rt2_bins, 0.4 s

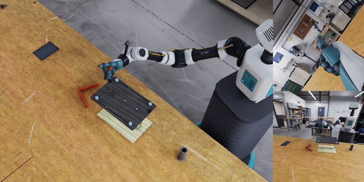R 704 -370 381, 52 85 9, 85 -53 3, 0, tips 55 100 78, 22 31 65, 5 28 63, -11 30 66, -28 38 71. Base. Camera 1193 520 1703, -35 -47 -81, -84 54 5

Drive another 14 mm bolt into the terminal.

0 128 128 129 128 128 128 255 128 128 128 128 128 128 128 128 128 128 128 128 128 128 128 128 128 128
